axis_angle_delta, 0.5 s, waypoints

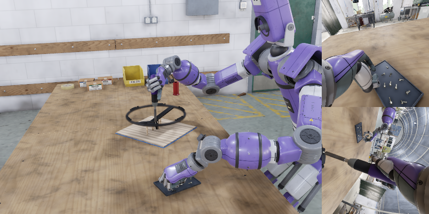R 669 -120 268, 92 17 -36, -19 98 -1, 0, tips 65 96 79, 21 41 88, 5 34 78, -11 29 66. L 611 274 21, 4 -42 -91, -100 -9 0, 3, tips 17 -34 106, 18 -61 108, 7 -43 74, -10 -40 66. Base. Camera 765 1236 646, -12 -94 -32, -99 14 -4

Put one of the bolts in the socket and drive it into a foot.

right position: 0.0 0.0 -0.2; rotation: -0.14 0.99 -0.01 0.3; thumb: -0.1 0.0 0.1; index: 0.0 -0.1 -0.8; middle: 0.0 0.2 -1.0; ring: 0.0 0.3 -0.7
left position: 0.0 0.0 0.0; gripper: 0.3; thumb: 0.0 0.0 0.0; index: 0.0 0.1 0.0; middle: 0.0 0.0 0.0; ring: 0.0 0.0 -0.1
base: 0.0 0.0 0.0
